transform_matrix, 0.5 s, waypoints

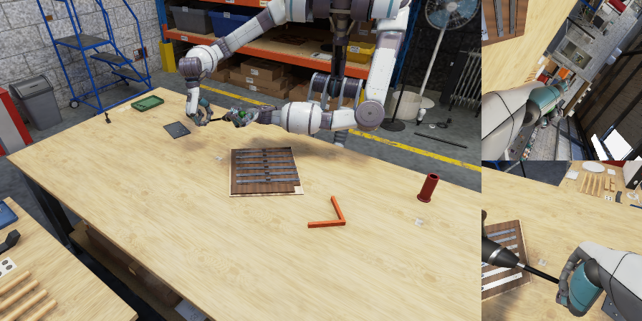R 573 -418 140, -38 37 -85, 87 -18 -47, 0, tips 24 49 133, 28 65 135, 9 55 83. L 636 -256 297, 43 -38 82, -89 -4 45, 0, tips 85 -117 98, 31 -55 96, 7 -48 87. Base. Camera 1591 313 844, -70 -39 -60, -47 88 -3
right matrix: 0.322 0.867 -0.381 0.573 0.913 -0.177 0.369 -0.418 0.252 -0.466 -0.848 0.140; gripper: 0.000; thumb: 0.024 0.049 0.133; index: 0.028 0.065 0.135; middle: 0.009 0.055 0.083
left matrix: 0.141 -0.894 0.425 0.636 0.924 -0.035 -0.380 -0.256 0.355 0.447 0.821 0.297; gripper: 0.000; thumb: 0.085 -0.117 0.098; index: 0.031 -0.055 0.096; middle: 0.007 -0.048 0.087
base: 0.000 0.000 0.000

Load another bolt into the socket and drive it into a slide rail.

right matrix: 0.317 0.853 -0.414 0.572 0.916 -0.162 0.368 -0.417 0.247 -0.495 -0.833 0.141; thumb: 0.024 0.051 0.133; index: 0.029 0.062 0.133; middle: 0.009 0.055 0.084
left matrix: 0.142 -0.893 0.428 0.636 0.925 -0.034 -0.378 -0.256 0.352 0.450 0.821 0.298; thumb: 0.083 -0.117 0.098; index: 0.031 -0.055 0.092; middle: 0.007 -0.050 0.083
